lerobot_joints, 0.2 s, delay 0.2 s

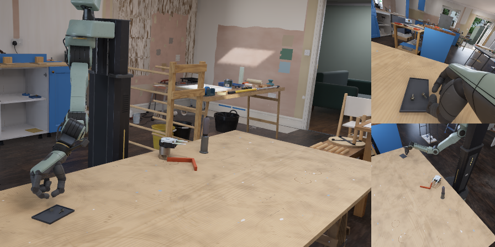R joints -51 42 63 -26 -70 67, 628 575 37, 9 33 -94, 99 -15 4, 0, tips 22 43 129, 25 70 131, 8 52 90, -13 48 80. Torso joints 505. Base. Camera 1357 1699 615, -77 -60 -22, -63 78 7
{"j1.pos": -51.0, "j2.pos": 42.5, "j3.pos": 63.2, "j4.pos": -25.6, "j5.pos": -70.2, "j6.pos": 67.0, "grip.pos": 0, "thumb_x.pos": 22.5, "thumb_y.pos": 43.2, "thumb_z.pos": 128.6, "index_x.pos": 24.5, "index_y.pos": 69.9, "index_z.pos": 130.5, "middle_x.pos": 7.9, "middle_y.pos": 52.2, "middle_z.pos": 89.5, "ring_x.pos": -13.3, "ring_y.pos": 48.2, "ring_z.pos": 79.5, "t1.pos": 504.8, "forward.pos": 0.0, "left.pos": 0.0, "turn_left.pos": 0.0}

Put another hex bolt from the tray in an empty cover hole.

{"j1.pos": -51.2, "j2.pos": 43.9, "j3.pos": 58.4, "j4.pos": -26.3, "j5.pos": -67.3, "j6.pos": 68.8, "grip.pos": 0, "thumb_x.pos": 22.4, "thumb_y.pos": 43.2, "thumb_z.pos": 128.6, "index_x.pos": 24.5, "index_y.pos": 70.0, "index_z.pos": 130.6, "middle_x.pos": 7.8, "middle_y.pos": 52.2, "middle_z.pos": 89.0, "ring_x.pos": -13.3, "ring_y.pos": 48.3, "ring_z.pos": 79.9, "t1.pos": 504.8, "forward.pos": 0.1, "left.pos": 0.0, "turn_left.pos": 0.0}
